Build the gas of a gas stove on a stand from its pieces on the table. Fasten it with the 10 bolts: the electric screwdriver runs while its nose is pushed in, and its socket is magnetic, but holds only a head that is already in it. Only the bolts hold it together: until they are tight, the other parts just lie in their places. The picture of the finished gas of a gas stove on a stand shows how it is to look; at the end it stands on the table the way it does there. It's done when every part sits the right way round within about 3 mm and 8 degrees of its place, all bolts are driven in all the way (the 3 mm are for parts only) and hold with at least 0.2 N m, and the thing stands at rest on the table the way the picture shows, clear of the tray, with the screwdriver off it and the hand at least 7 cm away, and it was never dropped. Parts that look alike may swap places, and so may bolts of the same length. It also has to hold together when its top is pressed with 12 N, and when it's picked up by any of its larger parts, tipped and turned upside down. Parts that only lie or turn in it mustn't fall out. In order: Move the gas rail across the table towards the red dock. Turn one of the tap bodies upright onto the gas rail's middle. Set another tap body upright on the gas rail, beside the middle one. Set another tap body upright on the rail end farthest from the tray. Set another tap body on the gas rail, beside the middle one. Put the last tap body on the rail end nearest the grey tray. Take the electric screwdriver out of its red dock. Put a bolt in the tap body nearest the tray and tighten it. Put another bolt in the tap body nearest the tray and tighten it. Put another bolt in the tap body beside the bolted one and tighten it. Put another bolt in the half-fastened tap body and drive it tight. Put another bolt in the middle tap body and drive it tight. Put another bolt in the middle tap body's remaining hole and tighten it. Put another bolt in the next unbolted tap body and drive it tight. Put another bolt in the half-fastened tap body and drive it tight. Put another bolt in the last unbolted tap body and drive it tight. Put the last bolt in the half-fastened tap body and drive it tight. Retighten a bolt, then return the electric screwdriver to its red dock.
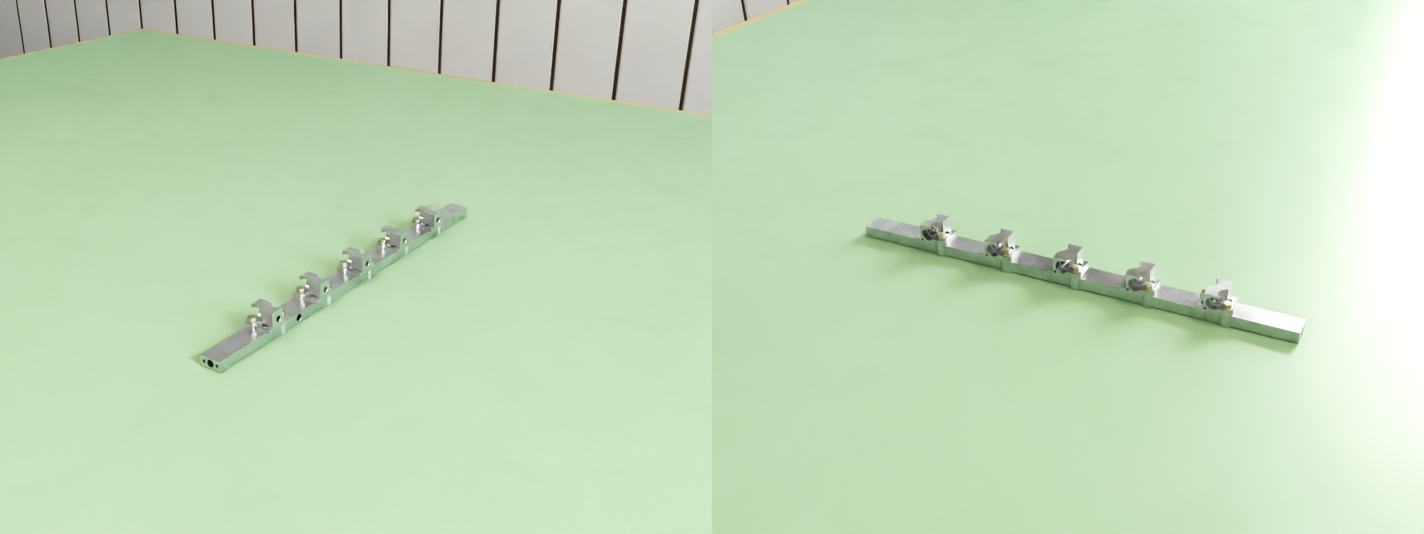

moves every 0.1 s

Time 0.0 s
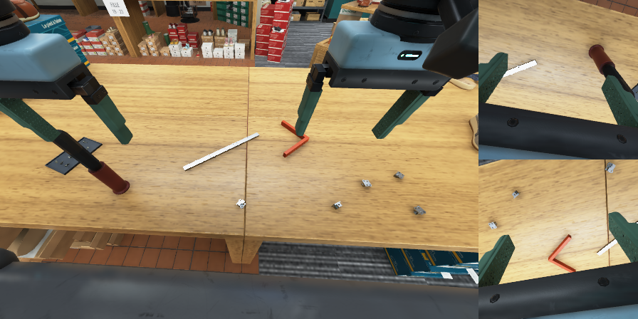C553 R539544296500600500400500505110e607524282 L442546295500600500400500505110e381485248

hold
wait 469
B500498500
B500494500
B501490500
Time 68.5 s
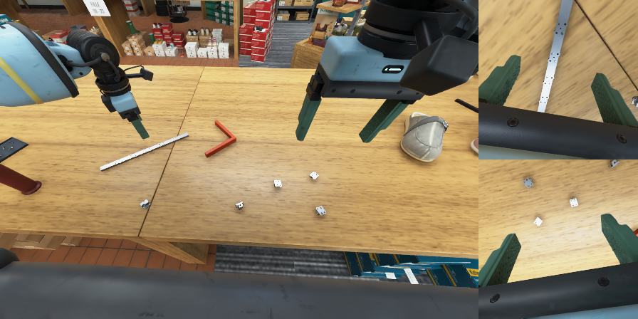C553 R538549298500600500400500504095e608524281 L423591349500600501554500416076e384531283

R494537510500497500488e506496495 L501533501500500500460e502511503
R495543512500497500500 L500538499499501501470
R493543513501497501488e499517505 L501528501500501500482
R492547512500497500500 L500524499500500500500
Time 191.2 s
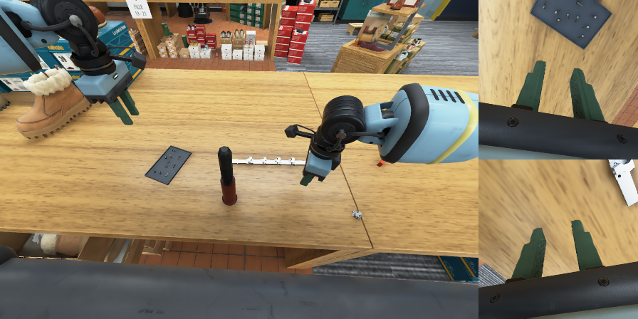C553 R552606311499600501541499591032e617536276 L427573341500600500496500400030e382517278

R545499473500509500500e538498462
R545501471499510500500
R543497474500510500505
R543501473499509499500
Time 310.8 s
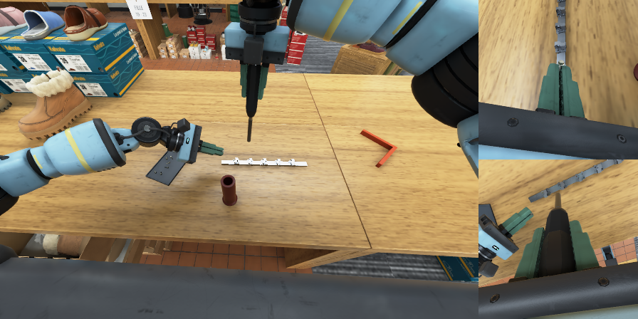C553 R509554339499600499597501478028e569519294 L489603336588546510491537407002e384564279

L534497506480490479500
L532497505481492480500
L530495504482494482500
L525496503486496486500
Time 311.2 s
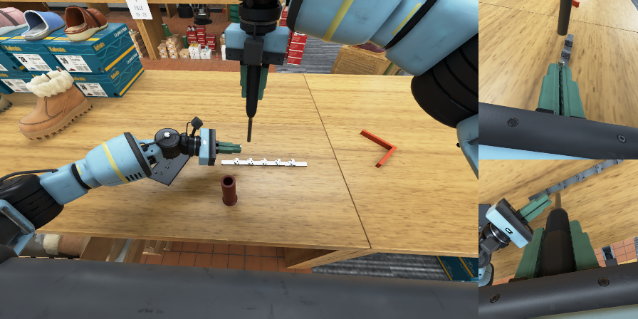C553 R509555339499600499597501478028e569519294 L504601338597521512510508401002e394578280

L519498501493498492500
L511499500497499497500
L504499500499500499500
L500500500
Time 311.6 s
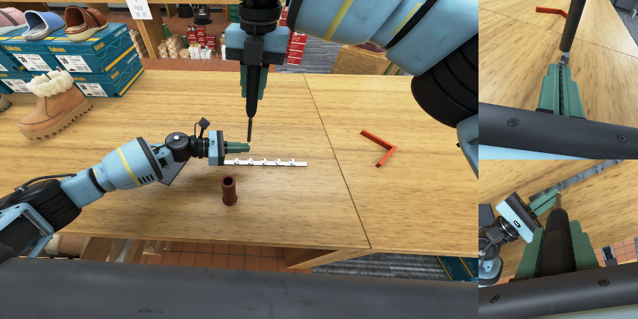C553 R509555339499600499597501478028e569519294 L509601339598514512512499401002e399582280

hold
hold
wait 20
R500500500
R501504500
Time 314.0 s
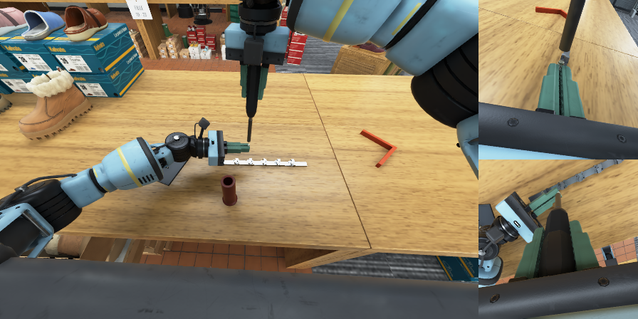C553 R509555339499600499597501478028e569519294 L509601339598514512512500401002e399582280

R501507500
R501507500
R501506499 L500499500
R500505499
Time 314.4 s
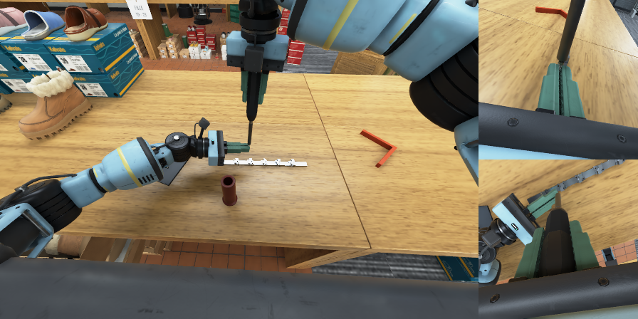C553 R509558339499600499597501478028e570521294 L509601339598514512512500401002e399582280

R500504500
R500505501 L500499500
R500506501
R500505500 L501497500501500497500
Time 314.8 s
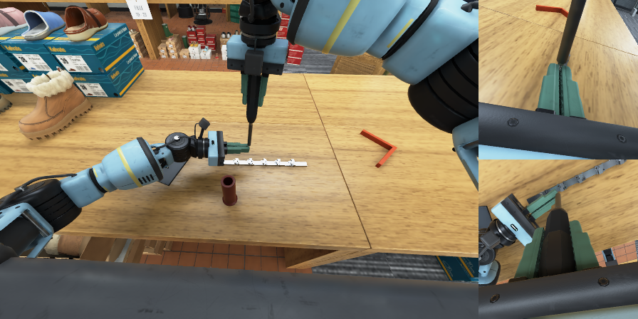C553 R509559339499600499598501478028e570522294 L509601339598515512512499401002e399582280

R500504499 L502496500501500495500
L502495500501500494500
R500503500 L501496500501500494500
L501496500501500494500
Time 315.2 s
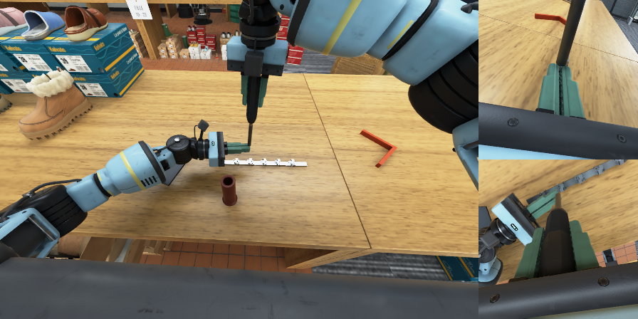C553 R509560339499600499598501478028e570522294 L510601339599508512512500401002e400586279

L501497500500500495500
L501497500500500497500
hold
R500503500500500500500
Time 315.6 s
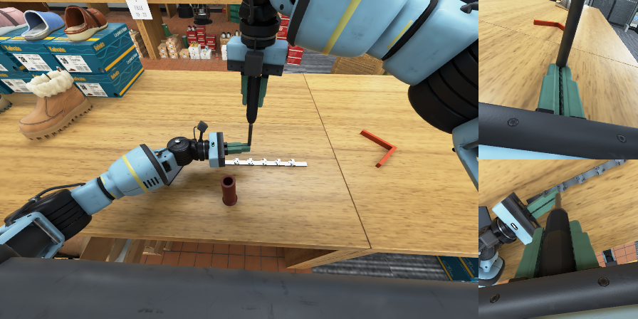C553 R509560339499600499598501478028e570522294 L510600339599505512512500401002e401588278

R500502500
R500500499
R500498499
R500498500
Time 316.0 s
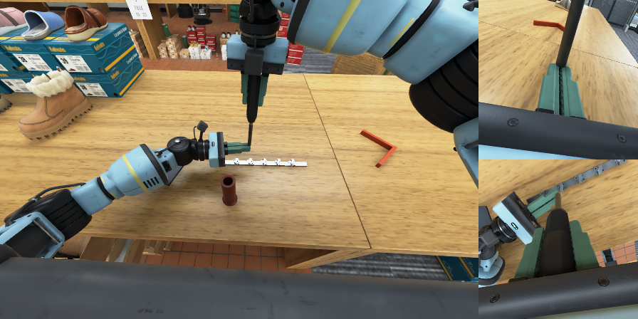C553 R509559339499600499598501478028e570522294 L510600339599504512512500401002e401588278

R500499500
hold
hold
hold
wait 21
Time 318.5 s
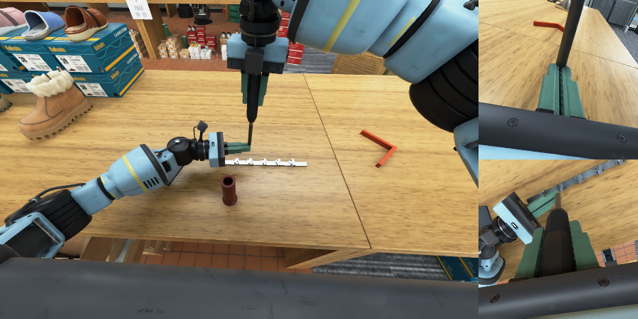C553 R509559339499600499598501478028e570522294 L510600339599504512512500401002e402588277

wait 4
L500500500500500500514
L500500500500500500507
hold
hold
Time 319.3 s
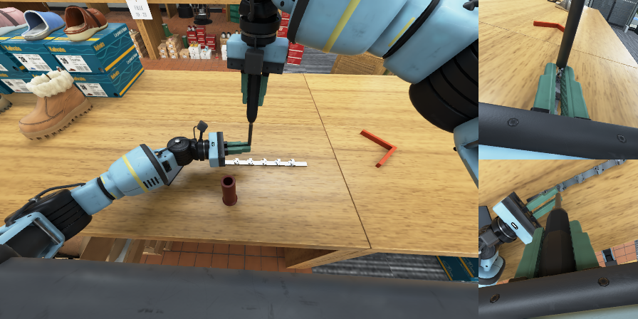C553 R509559339499600499598501478028e570522294 L510600339599504512512500401007e402588277

L497501499500500500503
L491502499500500502500
L486505499500501507517
L484509499500504516500
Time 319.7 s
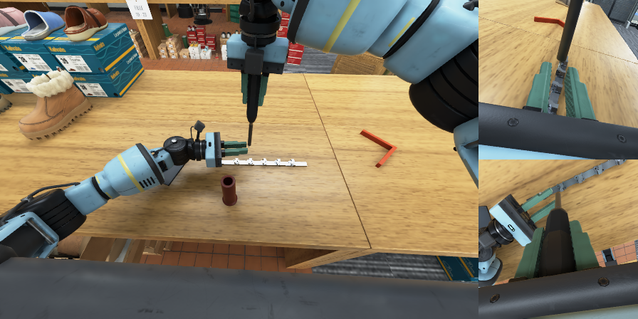C553 R509559339499600499598501478028e570522294 L506601338599509511511500401024e398586277

L485514499499505523508
L488518500499505526500
R501502500 L491521499498505527500e502453524
R500508500 L495521499498506526500
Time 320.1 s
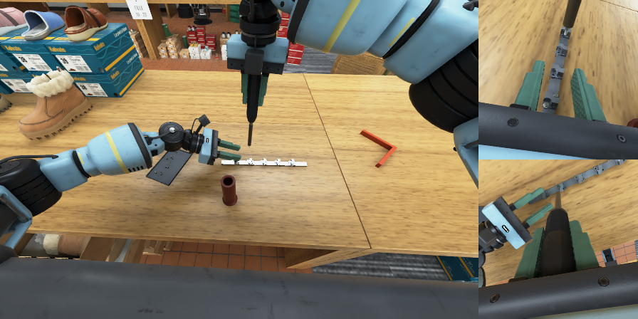C553 R509559339499600499598501478028e570522294 L501608338590544504503501400032e395567286

R500517500 L497520500499505524500
R499526500 L497518501499504518500
R499529499 L498514501500503511500
R499525499 L500512500500501505500
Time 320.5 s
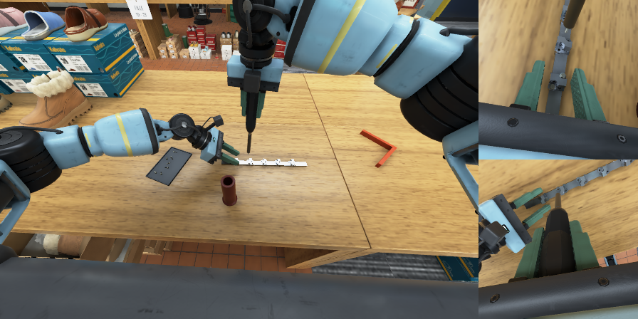C553 R509570339499600499598501478028e572527295 L500616338575566498497500400032e401557293

R499519500 L500508499
R499514500
R499509500 L500501500500500500468
hold
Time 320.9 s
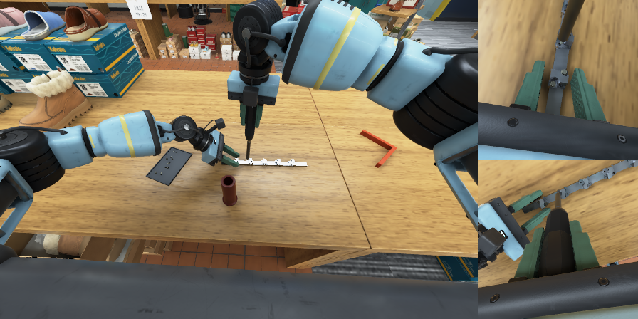C553 R509577339499600499598501478028e572531296 L500618338574567498497500400027e402558293

hold
hold
hold
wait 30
R501500500
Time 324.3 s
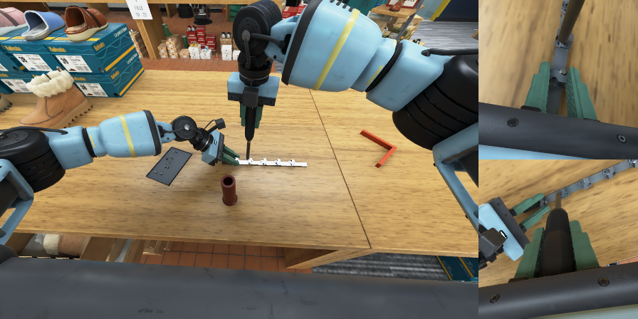C553 R509577339499600499598501478028e572531296 L500618338574567498497500400019e402558293

R502500501
R502501502
R501501501
R500501500
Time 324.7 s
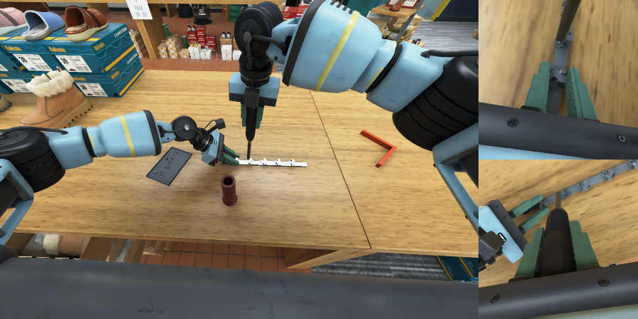C553 R509577339499600499598501478028e573531296 L500618338574567498497500400019e402558293

R500502500
R500503499
R500503499
R500503500
